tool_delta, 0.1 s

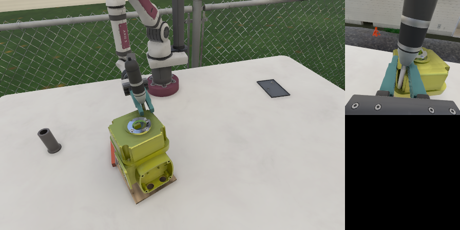R -90 355 438, 38 15 -91, -92 1 -39, 20. Camera 561, -2 65 76, 100 4 0

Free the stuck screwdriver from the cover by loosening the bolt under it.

R500500500500500500500
